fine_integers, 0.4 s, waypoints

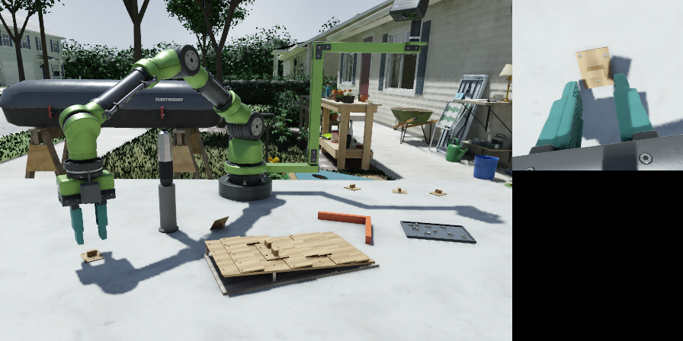R 447 -305 51, 0 0 -100, -56 83 0, 32. Camera 1157 4 359, -97 2 -24, 2 100 1
44676,-30509,5144,9177,-30042,4,3226

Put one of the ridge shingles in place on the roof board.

44773,-30599,1640,9184,-30051,2,3226
